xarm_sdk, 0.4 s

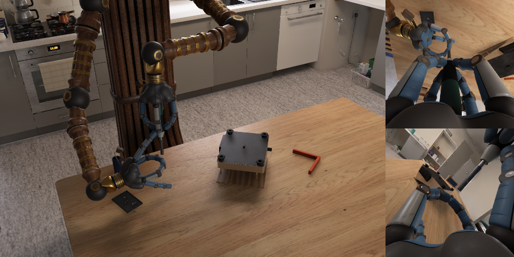R 663 -192 940, 1 99 15, 100 -1 0, 0, tips 0 -8 162, 135 0 166, 0 8 163, -136 0 166. L 651 -191 1094, 8 -3 -100, -89 44 -8, 25, tips 0 22 178, 23 -1 178, 0 -23 178, -22 -1 178. Base. Camera 1850 -609 1832, -78 36 -51, 44 90 -4
right.set_servo_cartesian([662.6, -191.9, 939.8, 0.1, -81.2, -90.8])
right.set_gripper_position(0)
right.move_thumb(0.0, -8.2, 162.3)
right.move_index(135.2, -0.3, 165.6)
right.move_middle(0.5, 7.7, 162.9)
right.move_ring(-135.8, 0.0, 165.8)
left.set_servo_cartesian([650.8, -190.9, 1094.2, -175.4, 0.5, -116.2])
left.set_gripper_position(110)
left.move_thumb(0.0, 21.9, 177.9)
left.move_index(22.8, -0.6, 177.8)
left.move_middle(-0.2, -23.0, 178.4)
left.move_ring(-22.3, -0.6, 178.1)
base.move(0.0, 0.0, 0.0)

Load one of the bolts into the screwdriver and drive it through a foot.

right.set_servo_cartesian([662.5, -191.9, 939.9, 0.1, -81.3, -90.9])
right.move_thumb(0.0, -7.3, 160.9)
right.move_index(135.9, -0.3, 164.9)
right.move_middle(0.9, 6.6, 161.9)
right.move_ring(-136.8, 0.0, 164.8)
left.set_servo_cartesian([646.7, -186.2, 1096.5, -174.0, 0.9, -111.4])
left.set_gripper_position(47)
left.move_thumb(1.0, 0.8, 165.0)
left.move_index(-11.2, -4.2, 154.8)
left.move_middle(-0.4, 14.0, 152.4)
left.move_ring(12.6, -0.5, 154.1)
base.move(0.0, -0.1, 0.0)
